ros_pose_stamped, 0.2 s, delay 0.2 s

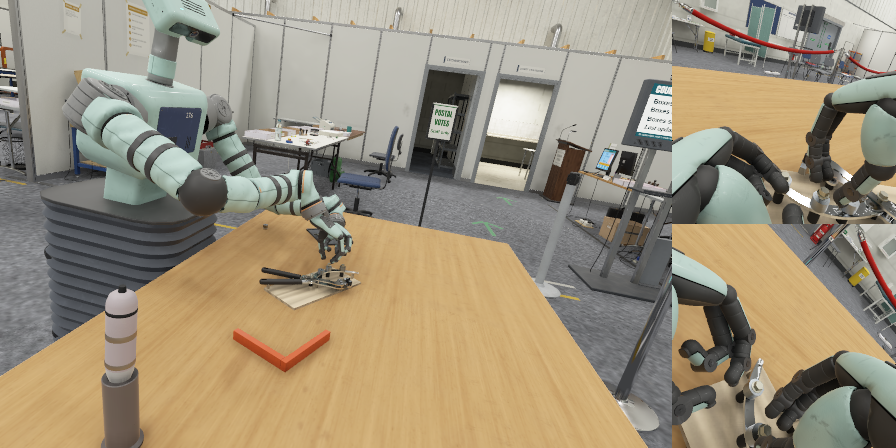R 575 -29 61, 0 0 -100, 99 -16 0, 14, tips 13 26 104, 20 52 105, 5 53 105. L 574 17 55, -22 -84 -50, -97 26 0, 5, tips 15 -27 90, 15 -52 92, 5 -36 62. Base. Camera 739 -945 449, -16 94 -30, 97 21 14
right_pose: {position: {x: 0.5754, y: -0.0285, z: 0.0611}, orientation: {x: 0.762, y: 0.647, z: -0.001, w: 0.002}}
right_gripper: {position: 0.0139}
right_thumb: {thumb_x: 0.0129, thumb_y: 0.0260, thumb_z: 0.1042}
right_index: {index_x: 0.0196, index_y: 0.0522, index_z: 0.1049}
right_middle: {middle_x: 0.0053, middle_y: 0.0528, middle_z: 0.1051}
left_pose: {position: {x: 0.5741, y: 0.0166, z: 0.0546}, orientation: {x: 0.528, y: -0.687, z: 0.306, w: 0.395}}
left_gripper: {position: 0.0047}
left_thumb: {thumb_x: 0.0147, thumb_y: -0.0270, thumb_z: 0.0902}
left_index: {index_x: 0.0150, index_y: -0.0521, index_z: 0.0917}
left_middle: {middle_x: 0.0053, middle_y: -0.0365, middle_z: 0.0624}
base: {forward: 0.0000, left: 0.0000, turn_left: 0.000}

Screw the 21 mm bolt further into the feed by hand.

right_pose: {position: {x: 0.5757, y: -0.0290, z: 0.0676}, orientation: {x: 0.763, y: 0.647, z: -0.001, w: 0.002}}
right_gripper: {position: 0.0146}
right_thumb: {thumb_x: 0.0129, thumb_y: 0.0261, thumb_z: 0.1043}
right_index: {index_x: 0.0196, index_y: 0.0516, index_z: 0.1050}
right_middle: {middle_x: 0.0054, middle_y: 0.0527, middle_z: 0.1054}
left_pose: {position: {x: 0.5740, y: 0.0167, z: 0.0546}, orientation: {x: 0.528, y: -0.687, z: 0.306, w: 0.395}}
left_gripper: {position: 0.0042}
left_thumb: {thumb_x: 0.0149, thumb_y: -0.0275, thumb_z: 0.0903}
left_index: {index_x: 0.0150, index_y: -0.0522, index_z: 0.0917}
left_middle: {middle_x: 0.0053, middle_y: -0.0366, middle_z: 0.0620}
base: {forward: 0.0000, left: -0.0001, turn_left: 0.000}
